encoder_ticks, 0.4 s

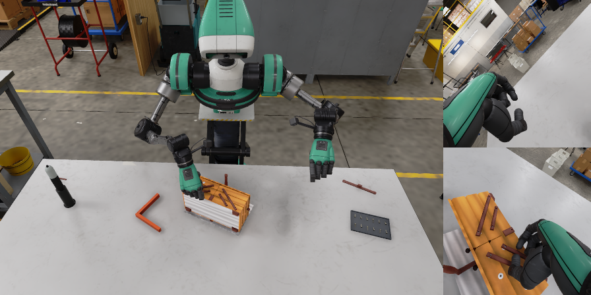R joints 56 29 -37 101 48 -87 38, 562 -75 143, -17 24 -96, 97 19 -12, 3, tips 18 34 106, 19 60 108, 7 43 72, -10 41 62, -21 40 56. L joints 53 57 -17 107 56 -70 10, 609 309 291, 36 0 -93, -90 26 -35, 8, tips 17 -30 106, 18 -63 108, 6 -44 74, -10 -40 66, -22 -39 60. Torso joints 205. Base. Camera 1266 42 1053, -72 -4 -69, -5 100 -1
2685,2373,1631,3199,2590,1064,2479,3,18,34,106,19,60,108,7,43,72,-10,41,62,-21,40,56,2656,2692,1851,3268,2683,1255,2162,8,17,-30,106,18,-63,108,6,-44,74,-10,-40,66,-22,-39,60,205,0,0,2048

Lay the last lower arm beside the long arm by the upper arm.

2694,2370,1634,3200,2594,1053,2481,3,18,34,106,19,59,107,7,44,73,-10,41,64,-21,39,59,2656,2692,1851,3268,2683,1255,2162,8,17,-31,106,18,-63,108,6,-44,74,-10,-40,66,-22,-39,60,205,0,0,2048
